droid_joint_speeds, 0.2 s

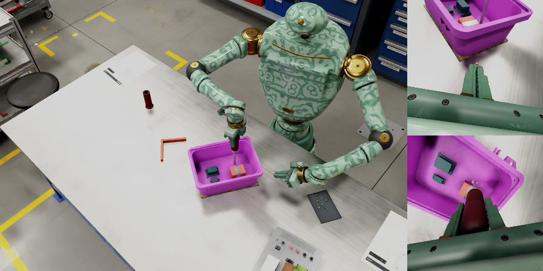R joints 92 34 -87 102 121 -110 18, 477 -138 209, 0 0 -100, -100 9 0, 35. L joints 57 40 -75 85 132 -53 117, 480 72 83, 0 -84 -54, -100 0 0, 2. Torso joints 324. Base. Camera 1448 302 1521, -55 -34 -76, -47 88 -6

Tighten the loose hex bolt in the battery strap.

[0.00, 0.00, 0.00, -0.01, 0.00, 0.00, 0.00, 0.80, 0.00, 0.00, 0.00, 0.00, 0.00, 0.00, 0.00, 1.00, 0.000, 0.000, 0.000, 0.00]
